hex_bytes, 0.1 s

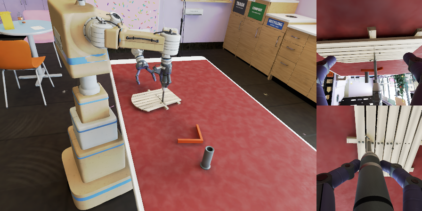R 76 608 1147, 1 100 6, -51 -4 86, 25, tips 0 -20 145, 0 22 146. L -39 684 1324, 34 70 -63, 89 -1 47, 109, tips 0 63 146, 0 -62 147. Base. Camera 758, 3 56 83, 100 -6 0

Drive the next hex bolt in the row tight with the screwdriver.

8047B77FA772807808EA080080080080080080080080080080080080022C800800800800800800800800800
